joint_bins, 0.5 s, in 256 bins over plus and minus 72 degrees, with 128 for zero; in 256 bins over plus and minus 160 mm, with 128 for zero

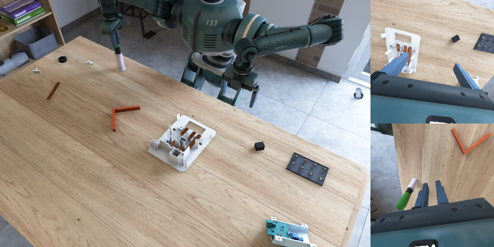R joints 110 75 -84 124 -71 107 -57, 330 -309 266, -1 1 -100, 94 34 0, 18. L joints -10 118 25 125 120 -85 42, 329 311 266, 0 0 -100, 0 100 0, 110. Torso joints 328. Base. Camera 1104 614 1027, -55 -38 -75, -57 82 0

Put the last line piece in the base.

128 128 128 128 128 128 128 42 128 128 128 128 128 128 128 255 128 128 64 128
